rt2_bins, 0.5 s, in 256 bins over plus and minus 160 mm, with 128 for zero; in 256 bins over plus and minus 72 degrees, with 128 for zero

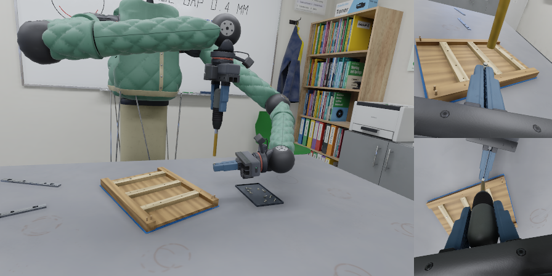R 759 129 282, 0 0 -100, 97 26 0, 31. L 761 140 94, -18 -97 -14, -98 18 1, 2. Camera 1452 -151 362, -91 33 -23, 33 94 7

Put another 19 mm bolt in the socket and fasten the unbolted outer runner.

0 129 130 123 128 128 128 254 128 127 128 128 128 128 255
